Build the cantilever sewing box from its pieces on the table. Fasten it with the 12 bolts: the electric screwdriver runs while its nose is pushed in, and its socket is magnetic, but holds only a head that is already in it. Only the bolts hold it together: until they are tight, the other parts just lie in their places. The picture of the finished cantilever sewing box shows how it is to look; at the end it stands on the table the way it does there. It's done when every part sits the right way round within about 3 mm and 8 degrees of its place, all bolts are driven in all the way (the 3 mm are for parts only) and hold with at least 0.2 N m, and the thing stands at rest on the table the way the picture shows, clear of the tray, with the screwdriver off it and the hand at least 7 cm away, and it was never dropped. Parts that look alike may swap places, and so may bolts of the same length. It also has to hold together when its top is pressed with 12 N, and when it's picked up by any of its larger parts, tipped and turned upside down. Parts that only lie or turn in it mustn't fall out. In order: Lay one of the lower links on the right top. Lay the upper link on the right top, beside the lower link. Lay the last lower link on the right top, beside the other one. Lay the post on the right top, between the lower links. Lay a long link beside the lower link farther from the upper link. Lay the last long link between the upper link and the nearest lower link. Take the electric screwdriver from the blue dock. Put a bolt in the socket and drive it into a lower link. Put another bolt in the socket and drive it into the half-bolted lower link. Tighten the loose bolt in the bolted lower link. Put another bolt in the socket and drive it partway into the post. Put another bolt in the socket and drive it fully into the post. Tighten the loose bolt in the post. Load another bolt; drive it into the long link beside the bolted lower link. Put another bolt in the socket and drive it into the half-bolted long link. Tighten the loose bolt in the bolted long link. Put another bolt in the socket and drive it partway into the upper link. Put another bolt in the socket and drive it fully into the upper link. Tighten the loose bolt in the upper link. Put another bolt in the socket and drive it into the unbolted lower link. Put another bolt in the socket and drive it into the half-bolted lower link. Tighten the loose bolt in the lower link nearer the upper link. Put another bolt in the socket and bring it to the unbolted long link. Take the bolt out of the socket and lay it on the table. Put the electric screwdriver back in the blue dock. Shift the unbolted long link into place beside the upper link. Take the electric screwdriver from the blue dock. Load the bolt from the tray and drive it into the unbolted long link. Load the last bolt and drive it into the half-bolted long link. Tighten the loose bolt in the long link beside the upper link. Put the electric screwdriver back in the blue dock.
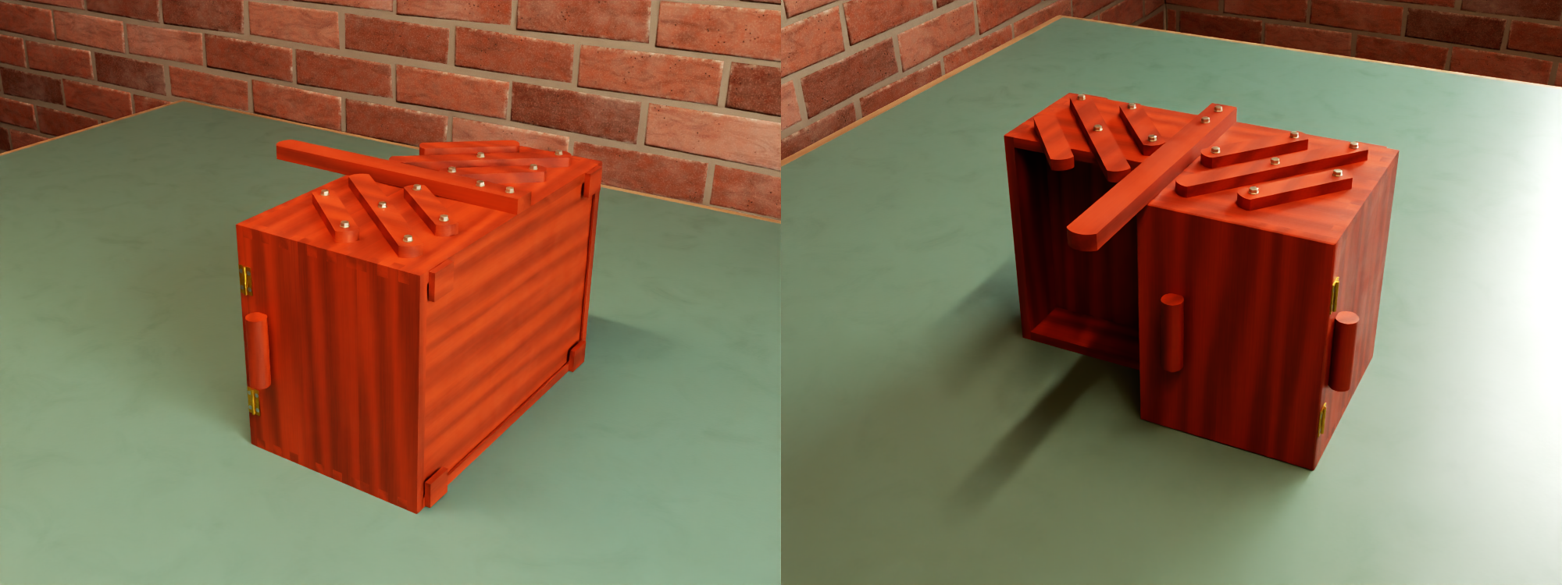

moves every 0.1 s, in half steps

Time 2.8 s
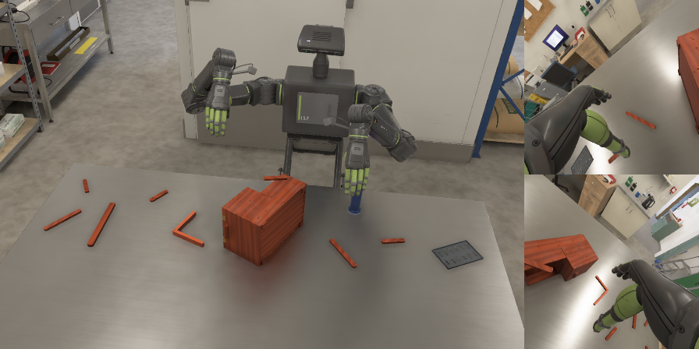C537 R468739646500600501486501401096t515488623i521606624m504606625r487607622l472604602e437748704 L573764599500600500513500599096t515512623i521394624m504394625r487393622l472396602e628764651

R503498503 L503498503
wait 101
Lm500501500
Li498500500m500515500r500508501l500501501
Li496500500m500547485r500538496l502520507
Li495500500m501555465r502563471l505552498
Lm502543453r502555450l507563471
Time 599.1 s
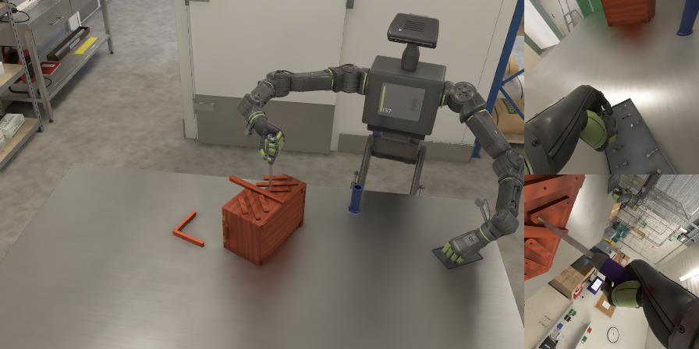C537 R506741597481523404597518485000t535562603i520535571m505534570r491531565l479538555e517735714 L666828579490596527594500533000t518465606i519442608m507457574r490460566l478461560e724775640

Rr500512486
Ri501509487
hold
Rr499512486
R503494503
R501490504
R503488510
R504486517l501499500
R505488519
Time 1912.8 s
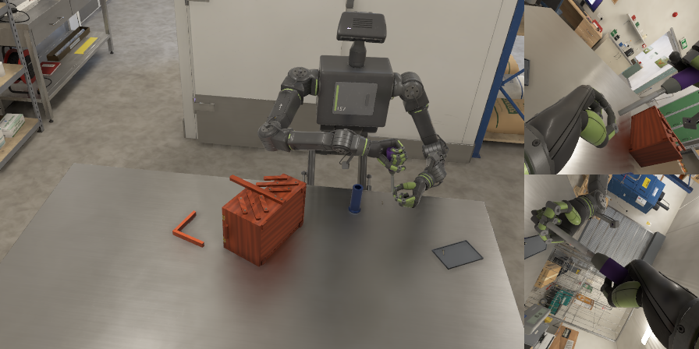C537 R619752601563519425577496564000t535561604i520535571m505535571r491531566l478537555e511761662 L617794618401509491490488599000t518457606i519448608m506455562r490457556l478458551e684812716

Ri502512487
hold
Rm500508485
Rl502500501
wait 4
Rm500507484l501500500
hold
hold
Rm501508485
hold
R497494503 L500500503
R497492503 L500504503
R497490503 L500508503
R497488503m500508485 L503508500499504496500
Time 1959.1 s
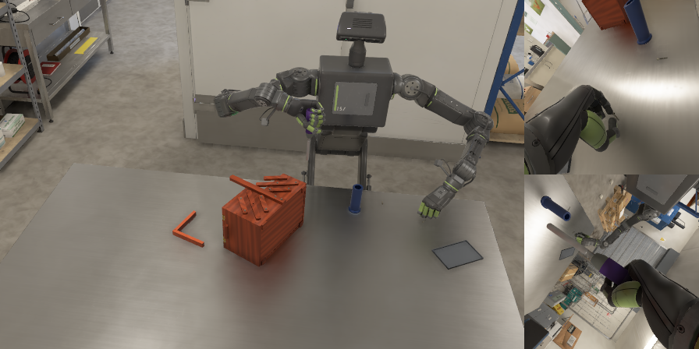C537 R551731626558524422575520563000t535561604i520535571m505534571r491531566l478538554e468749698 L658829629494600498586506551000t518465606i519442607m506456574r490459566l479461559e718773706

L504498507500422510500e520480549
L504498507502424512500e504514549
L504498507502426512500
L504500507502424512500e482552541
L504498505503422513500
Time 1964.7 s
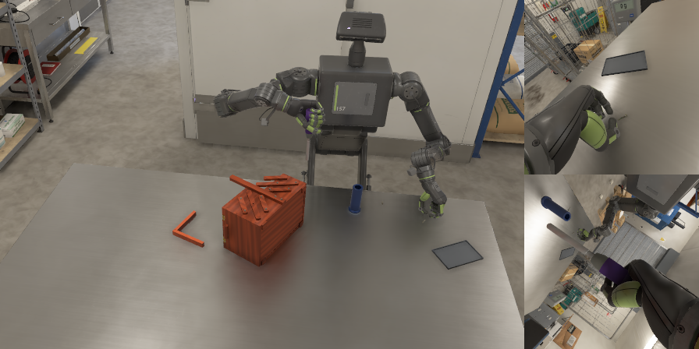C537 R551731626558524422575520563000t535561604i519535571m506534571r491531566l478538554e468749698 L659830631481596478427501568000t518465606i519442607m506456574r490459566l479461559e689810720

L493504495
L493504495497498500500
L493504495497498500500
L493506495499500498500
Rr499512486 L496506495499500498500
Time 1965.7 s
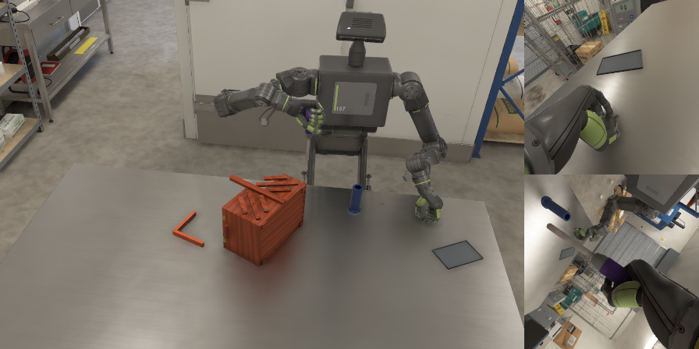C537 R551731626558524422575520563000t535561604i519535571m505534571r491531566l478538554e468749698 L657834628483596476426504567000t518465606i519442607m506456574r490459566l479461559e686812719

L503504503
Ri502511485 L503502503
L501502502
L501502502
Rl501499500 L501498502t499500501
hold
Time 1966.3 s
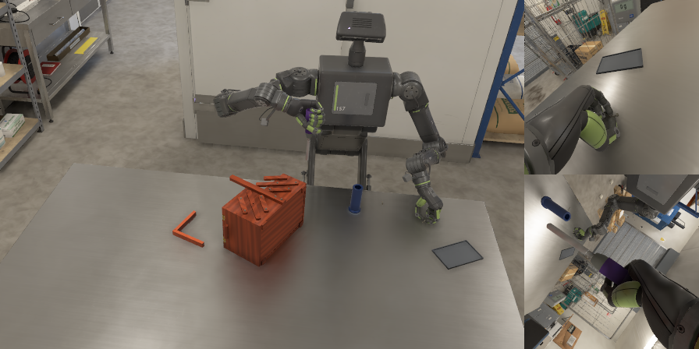C537 R551731626558524422575520563000t535561604i520535571m505534571r491531566l478538554e468749698 L657835628483596476426504567000t518464605i519442607m506456574r490459566l479461559e686812720

Rm501508487
Rl501500500 Lt499500501
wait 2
Rl501501500
Rm500508487
hold
Lt499501501
Rr498511484
Rm499508487 L501502502497500500500
L501504502t500499499i500501500
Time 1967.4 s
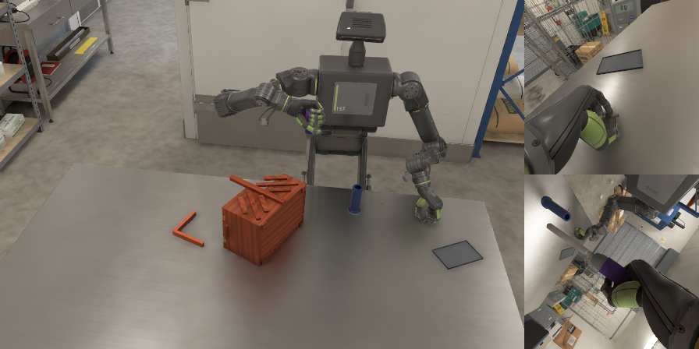C537 R551731626558524422575520563000t535561604i520535571m505534571r491531566l478538554e468749698 L657835628483595475426505567000t517464606i519442607m506456574r490459566l479461559e686812720

Lt500496498i500504499m500500498r500500499l500500499
Lt501493496i501507497m500500497r500500497l501500497
Lt501492496i502507496m500500497
Li501505497m500500497r500500497
Lt500498500i500502500m500500497r500500497l501500498
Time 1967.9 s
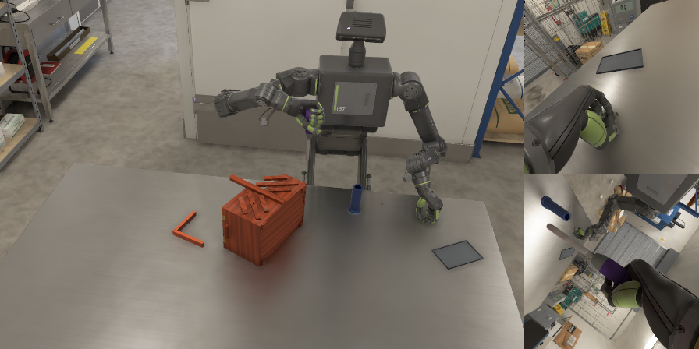C537 R551731626558524422575520563000t535561604i520535571m505534571r491531566l478538554e468749698 L657835628483595475426505567000t518460604i520446606m506456570r490459562l479461556e686812720

Rr499511485 Lt500495498i500505498m500500497l500500498
L500500500t501491496i502508496m500500497r500500497l500500498
Rm500508487 Lt501491495i502508495m500500497r500499497l500500498
Lt501489495i501510495m500500497l500499498
Lm500500497r500499497l500499498
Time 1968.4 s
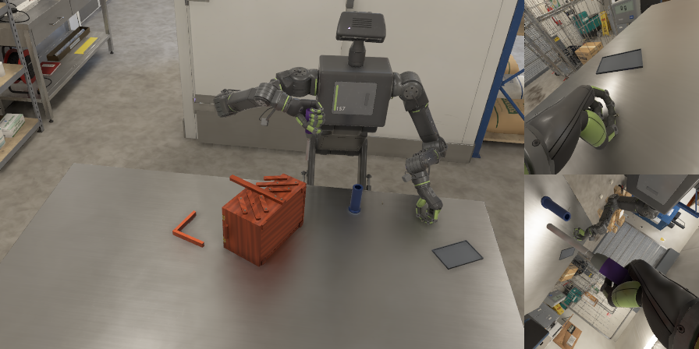C537 R551731626558524422575520563000t535561604i520535571m505534571r491531566l478538554e468749698 L656835628483595475426505567000t517459604i521447606m506456565r490459558l479460553e686812720

Lt502492496i498507496m500499498r500499498
Lt503495498i500505497r500499499l500499499
Lt503498500i500502499m500500501r500499501l500499501
Lt502499500m500500503r500500502l500500502
Lm500501504r500501503l500501503
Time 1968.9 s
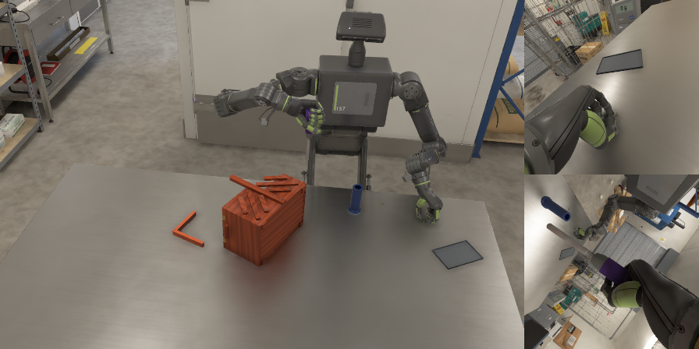C537 R551731626558524422575520563000t535561604i520535571m505534571r491531566l478538554e468749698 L657835628483595475426505567000t517459605i519446607m506456565r490458558l478459553e686812720

Ri501511485 Lm500500504r500501503
Lt501497499i500503498
Rm501508487 Lt502496499i501504498
Lt502496498
Lt502495498i501505497m500500499r500500499
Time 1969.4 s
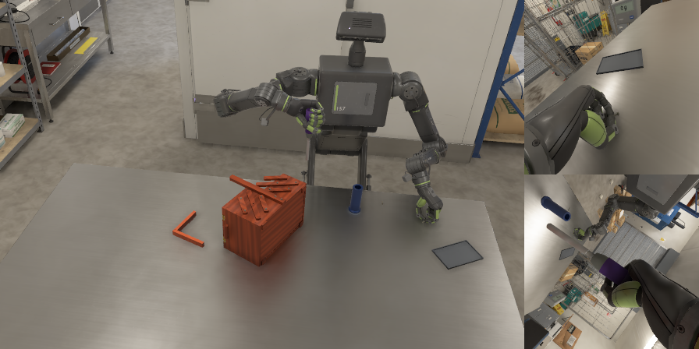C537 R551731626558524422575520563000t535561604i519535571m506534571r491531566l478538554e468749698 L657835628483595475426505567000t518459605i520446607m506456569r490459561l478460555e686812720

Li501506497l501500499
Lt502494497
Li501507496m500500499r500499499
Rm500508487 Lt502493496i501508496m500500498r500499498l500499499
Lt502492496
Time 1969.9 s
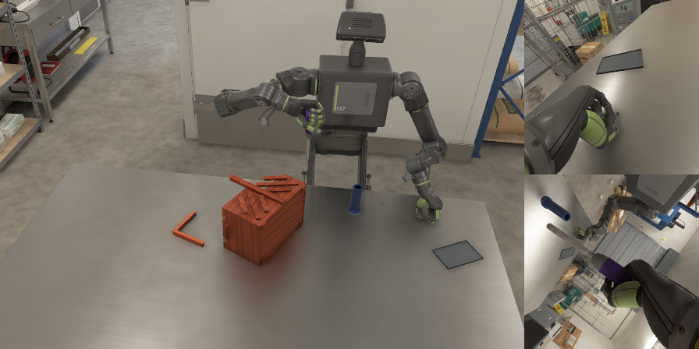C537 R551731626558524422575520563000t535561604i519535571m506534571r491531566l478538554e468749698 L657835628483595475426505567000t518459605i520447607m506456567r490458560l479460554e686812720

Lt501491495i501509495l500499499
Lm500499499
Lt501490494i500510494m500499499r500500499l500500499
Lt502489494m500499498
Rm499508487 Li500511493r499499498l500500499
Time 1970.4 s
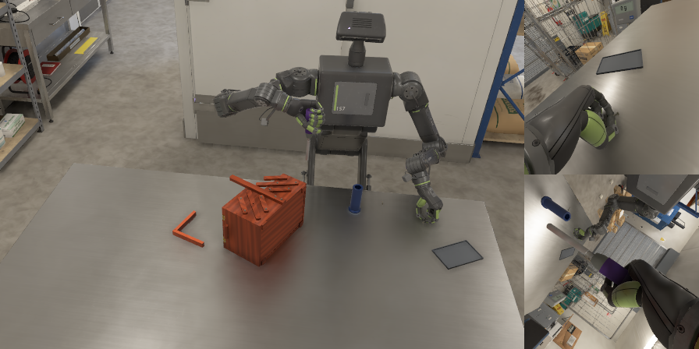C537 R551731626558524422575520563000t535561604i519535571m506534571r491531566l478538554e468749698 L657835628483595475426505567000t518459605i519447607m506455564r490458558l478459552e686812720

Lt502488493
Lm500500499l500499499
Lt502488493
Lt501493496i500506496
L501500502t500499500i500501500l500501500
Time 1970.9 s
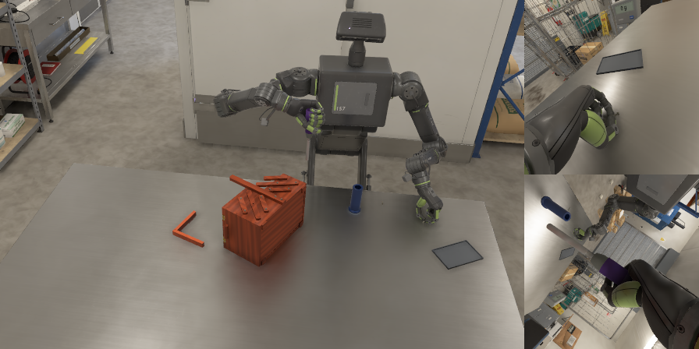C537 R551731626558524422575520563000t535561604i519535571m505534571r491531566l478538554e468749698 L657835628483595475426505567000t518459605i519447607m506455563r489457557l478458551e686812720

Rr499511484 L503494503t500502500i500498500m500500501
L504484505t500504500i501496500
Ri502511484m500508487 L509476511
L515474518i500497500m500501504r500502503l501501503
L518478522i499499501m500500506r501502504
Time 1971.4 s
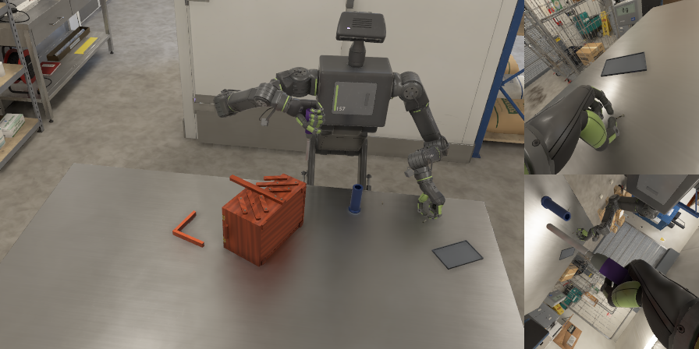C537 R551731625558524422575520563000t535561604i520535571m505534571r491531566l478538554e468749698 L659830631483595475426505567000t518463606i520443607m506456566r490458558l478460553e687811721

L515484518t500501501i499499501m500500506r501503504l501502504
L512490511m500500506r500501505l501501505
Ri502511485 L505494506i499500500m500501504r500500504
Rr499511485 Lm500501503r500499503
Lr500500502l500500502
Lm500500501r500500502
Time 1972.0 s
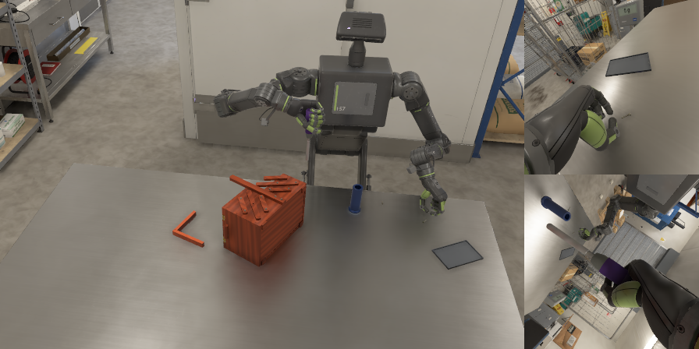C537 R551731626558524422575520563000t535561604i520535571m505534571r491531566l478538554e468749698 L661829633483595475426505567000t518464607i518442608m506457573r490460565l479461559e690810723

Rm501508487 Lt499500500
hold
hold
hold
hold
Rm500508487
Ri501511485
hold
Rm499508487
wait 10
Rm500508487
hold
hold
Rr498511485
hold
hold
hold
hold
hold
hold
hold
Rr499511485
Rm501508487
L500500500
L499500498
L497502497
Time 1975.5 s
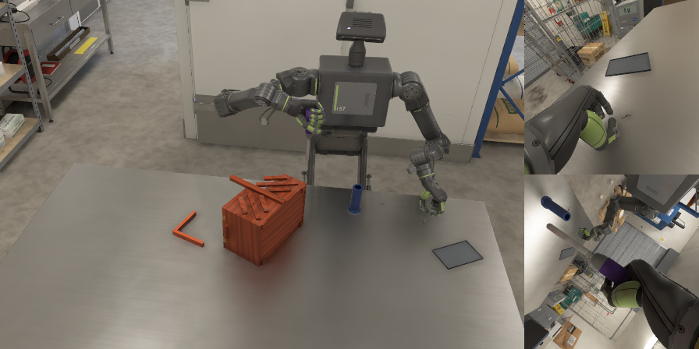C537 R551731626558524422575520563000t535561604i519535571m506534571r491531566l478538554e468749698 L661829632483595475426505567000t517464607i518442608m506456574r490460566l479461560e689810723

L496502495
L496504495
Rm500508487 L496504495
Ri502511485 L495504494
L495504494
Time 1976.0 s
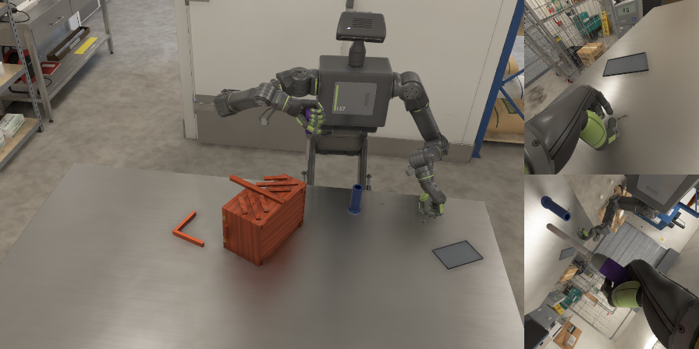C537 R551731626558524422575520563000t535561604i519535571m506534571r491531566l478538554e468749698 L659830631483595475426505567000t517464607i518442608m506456574r490460566l479461560e688811721

L495504494
L495504494500502500500
Rm499508487 L495504494
L495504494500500500500
L495504497
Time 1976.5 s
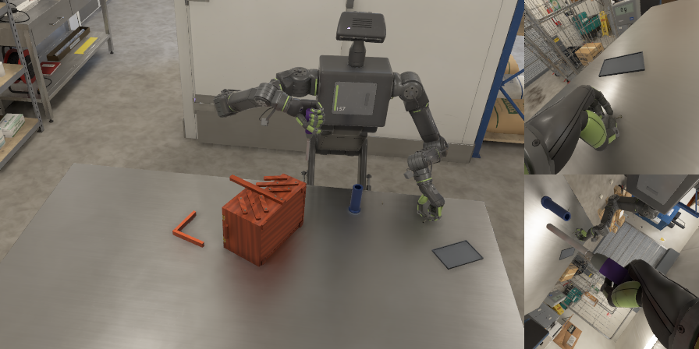C537 R551731626558524422575520563000t535561604i520535571m505534571r491531566l478538554e468749698 L658832628483596475427505568000t517464607i518442608m506456574r490460566l479461560e686811720

L496506498
L499508498
L500508500
L501506502
L501504502
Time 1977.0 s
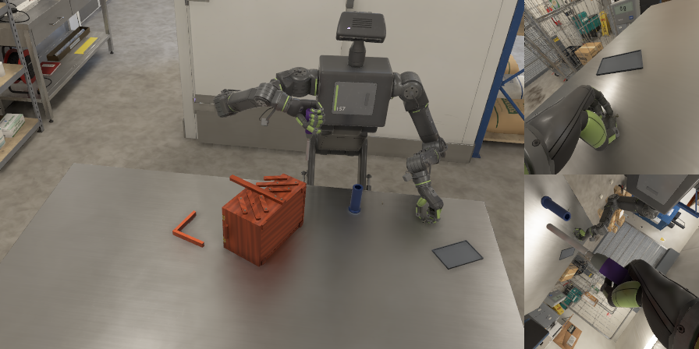C537 R551731626558524422575520563000t535561604i520535571m505534571r491531566l478538554e468749698 L657834628483595475427505568000t517464607i518442608m506456574r490460566l479461560e685812720

L501502502
L501498502
hold
Rm500509487 Lt500501500
hold
Rr499512486
hold
Ri501512486
hold
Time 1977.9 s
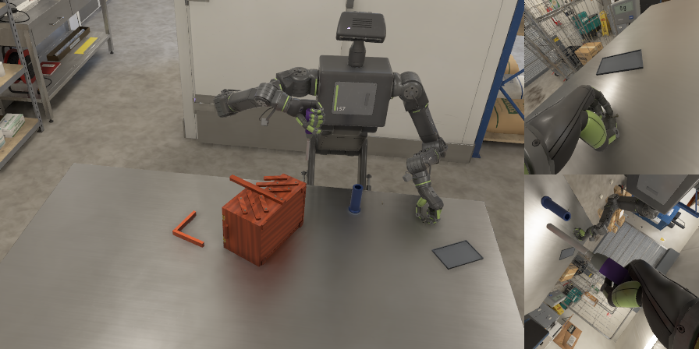C537 R551731626558524422575520563000t535561604i519535572m505535571r491531566l478538554e468749698 L657835628483595475427505568000t517464606i518442608m506456574r490460566l479461560e685812720

Rr499511485
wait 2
Ri502511485 L501500502
L501502502
Rm501508486 Lt501498499i501503499r500500499l500500499
L501504502t501495498i501505498m500500497r500500497l500500498
Lt501492496i501507496l501500497
Rm500508486 Lt501489495i502510494m500500497r500500497
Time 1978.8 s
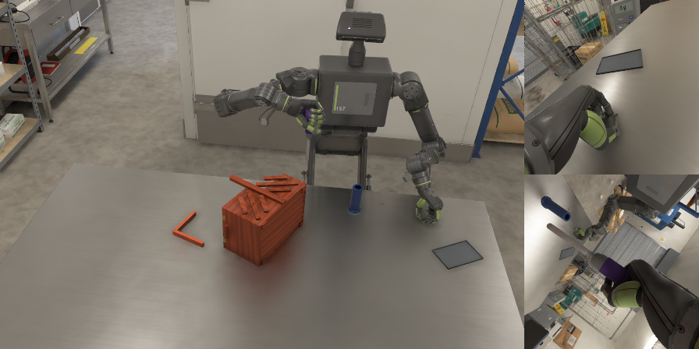C537 R551731626558524422575520563000t535561604i520535572m506535571r491531566l479538555e468749698 L657835628483595475427505568000t518460604i519446606m506456572r490460564l479461558e685812720

Lt501490495i502509495m500500497r500500497l501499497
Lm500500497
Lt501490495m500500497r500500497l500500498
Lm500500497r500500497l500500498
L501500502i502510494m500500497l500500498
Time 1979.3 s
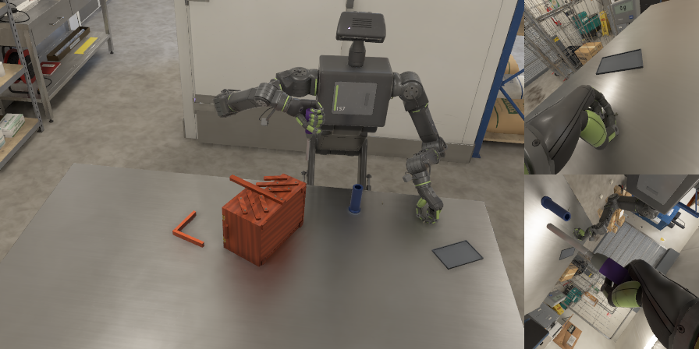C537 R551731626558524422575520563000t535561604i520535572m506534571r491531566l479538555e468749698 L657835628483595475427505568000t518460605i519447606m507456567r490460560l479461554e685812720

Lm500500497r500499497l500499498
Rr498511484 Lm500500497l500499498
Lt501490494m500499498
Rm499508486 Lm500499498r499499499l500499499
Lm500499499
Lr500498499l500499499
hold
Rm500508486
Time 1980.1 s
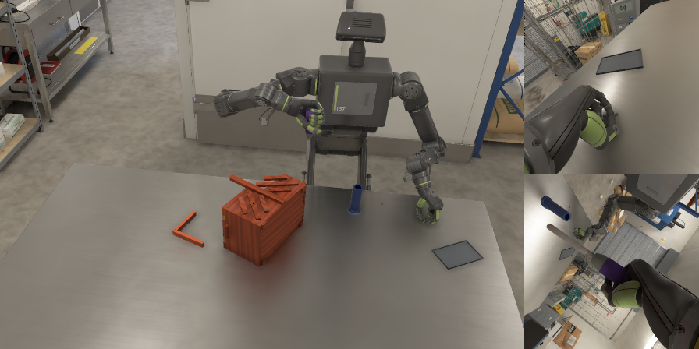C537 R551731626558524422575520563000t535561604i519535571m505534571r491531566l478538554e468749698 L657835628483595475427505568000t518460605i520447607m507455563r490457556l478458551e685812720

Ri501511484
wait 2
L501496502
L501490502
Rr499511485 L501484502
Ri502511485 L501472502
L501450502
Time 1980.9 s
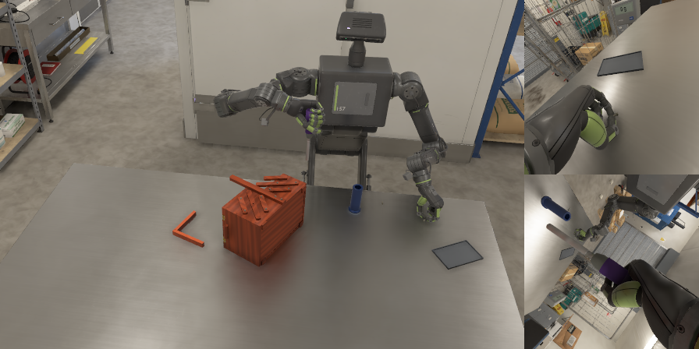C537 R551731626558524422575520563000t535561604i519535571m505534571r491531566l478538554e468749698 L657832628483595475426505568000t518460605i520447607m507455563r490457556l478458551e685812719

Rl501500499 L503430500
L502414499
L500408500e503486441
L500412503
L501426504
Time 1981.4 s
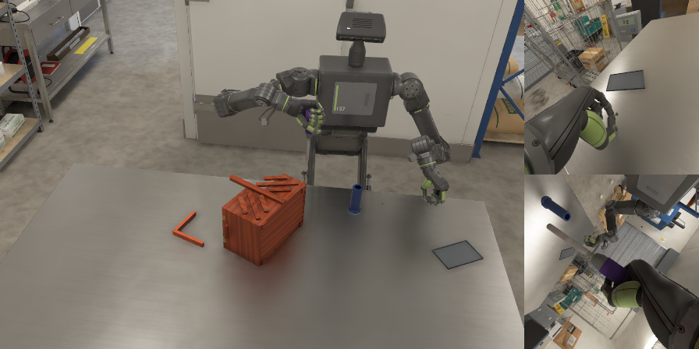C537 R551731625558524422575520563000t535561604i520535571m505534570r491531566l479538554e468749698 L657812628484595475426505568000t518460605i520447607m507455563r490457556l478458551e686809707

L500444503
Rm501508486l501501500 L501464502
L501482502
hold
Rt499503499m500508486
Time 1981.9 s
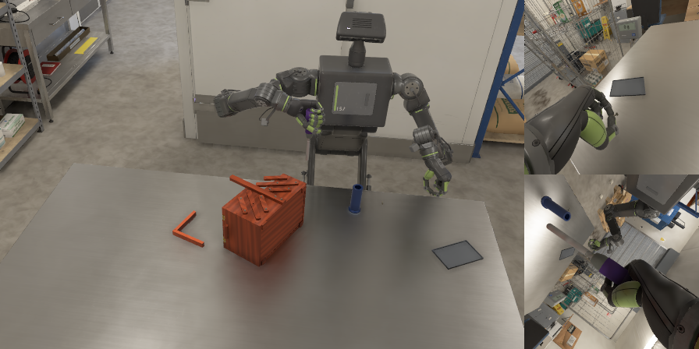C537 R551731626558524422575520563000t535561604i520535571m506534570r491531566l479538554e468749698 L657802628483595475427505568000t518460605i520447607m507455563r490457556l478458551e685808700

hold
Rl501500501
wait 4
Li501509494
R504496502
R513498494 L499498498500506503500
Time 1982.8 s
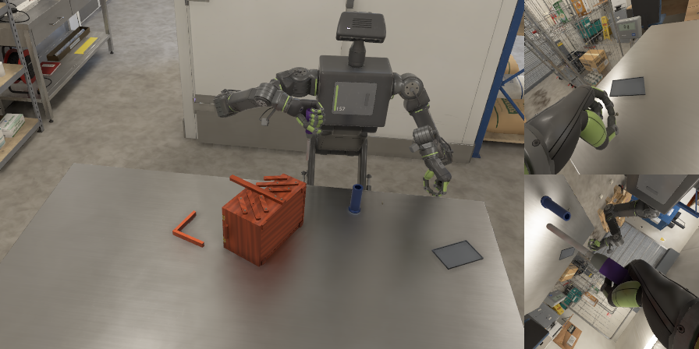C537 R551731625558524422575520563000t535561604i520535571m506534570r491531566l479538555e468749698 L657802628483595475427505568000t518460605i522447607m507455563r490457556l478458551e685808700

R525498487502500499500m499508486l501499500 L493498495499512508500t502490494
R541498477503500497500 L490498490496518514500
R554500468503500497500 L484498487494524515500
R563500461502500496500 L482498484494532518500i499509494
R571500457502500496500 L480498483492536522500
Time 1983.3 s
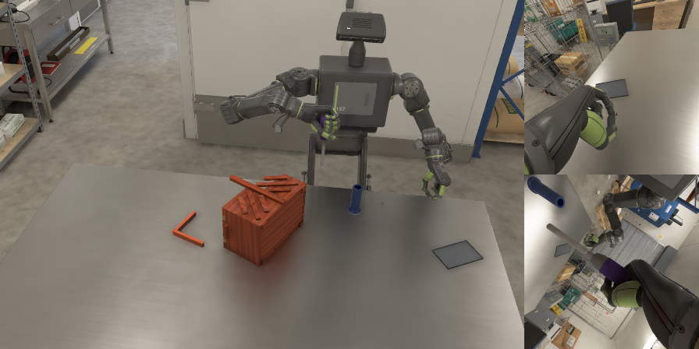C537 R564732616559523423576516563000t535561604i520535571m505534570r491531566l479537555e475750687 L652802624465591478444498583000t518460605i520447607m507455563r490457556l478458551e686808704

R575500456502500496500 L479498484494536524500t502489493
R575500456503500495500 L476498484494536524500i502509494
R572500456503502495500l501501500 L478498482492536522500
R574500454502502496500m500508487 L476498481492536525500
R572500456502500496500 L475498479492534525500
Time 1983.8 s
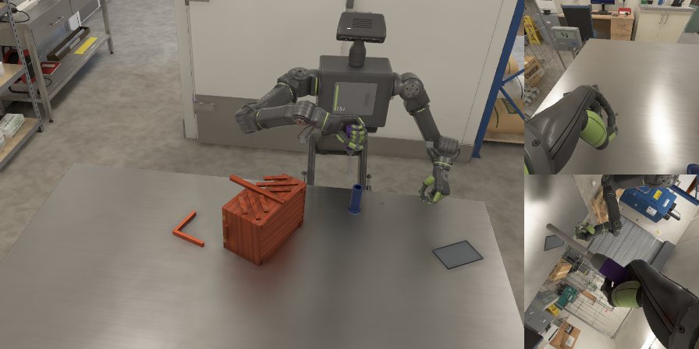C537 R585733603560522423576511563000t535561604i520535571m505534570r491531566l479538554e489749672 L644802619440580490476494597000t518460605i519447607m507455563r490457556l478458551e686809706

R572500456503500495500 L472498479493532526500
R571500454 L468502477493530529500
R571500454502500496500 L466504474493526532500
R572502456503500495500 L461508472494522536500
R572506456503502495500 L460510473495516541500
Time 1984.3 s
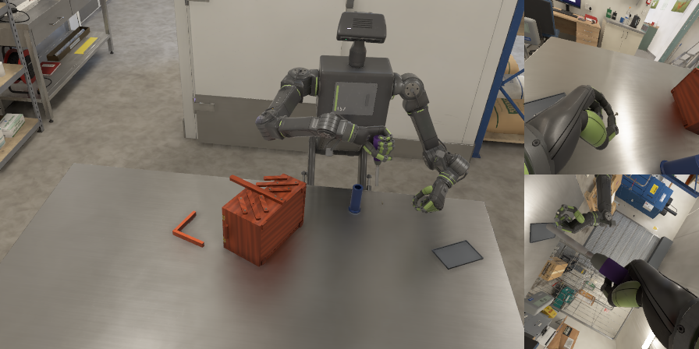C537 R605734589562522424577506564000t535561604i520535571m505534570r491531566l479538554e509748660 L634803612418558504502497600000t518460605i519447607m507455563r490457556l478458551e681810702

R568518460503502495500 L460514473498506541500
R557536466502500493500 L457516473500496541500
R536560481504500492500 L458518475503490541500
R515576493504502492500m501508487r499511485 L458518478505486540500
R503582500504502492500 L458518478506486539500e445516509
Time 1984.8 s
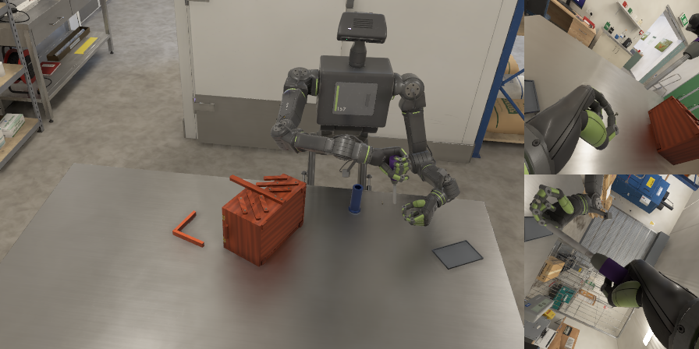C537 R616747582562520424577500564000t535561604i520535571m505534570r491531566l479538554e522756657 L624806605403526500499496600000t518460605i519447607m507455563r490457556l478458551e666816702

R501574504505500493500l501500500 L459516479505486537500e465510508
R504552505 L463508481506488532500e481506505
R504526505 L473498486503490523500e493502501
R502510506500500500500i501511484 L485488491502494512500
R501506504m500508487 L494488499500498503500e513496497
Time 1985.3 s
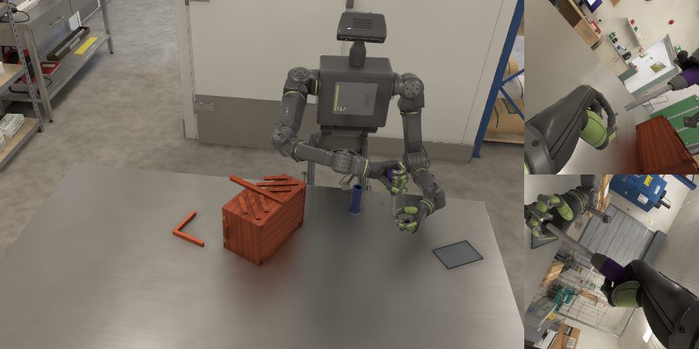C537 R617760583563519425577496564000t535561604i519535571m506534570r491531565l479538554e523765659 L616806600400501491491491599000t518460605i519447607m507455563r490457556l478458551e661817704

R500502503 L496488501
R500500503 L498492501e517496496
hold
R498498504 L500496503
Rm499509487
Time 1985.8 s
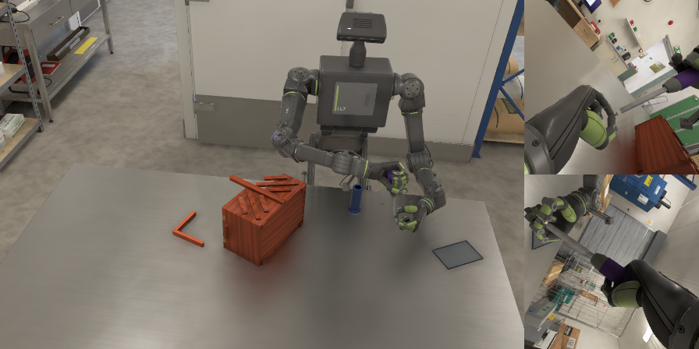C537 R617761583563519425577496564000t535561604i519535571m506534570r491531565l479538554e523766659 L616805600400501491491491599000t518460605i519447607m507455563r490457556l478458551e665816703

Li502509495
hold
Ri502511484
hold
hold
hold
hold
Rm500508487
hold
hold
hold
hold
hold
hold
hold
hold
Rm501509487
hold
hold
hold
hold
hold
Rm500509487
hold
hold
Ri502511485m499509487
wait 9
Rm500509487
hold
hold
hold
Ri501511484
hold
hold
L498496501499500498500
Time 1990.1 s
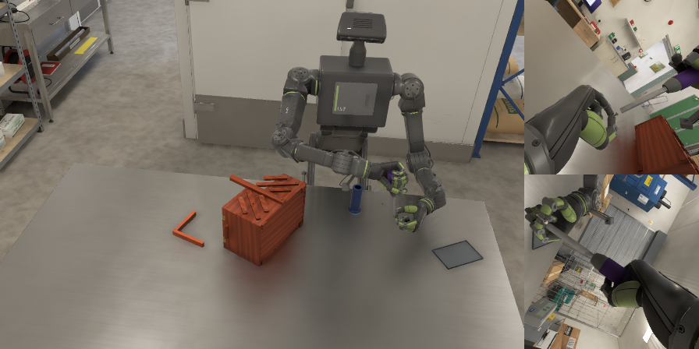C537 R617761583563519425577496564000t535561604i519535571m505534570r491531565l479538554e523766659 L616805600400501491491491599000t518460605i519447607m507455563r490457556l478458551e665816703

L499492498492502494500
L500488497487504490500
L500488497
L500490500
L498494501
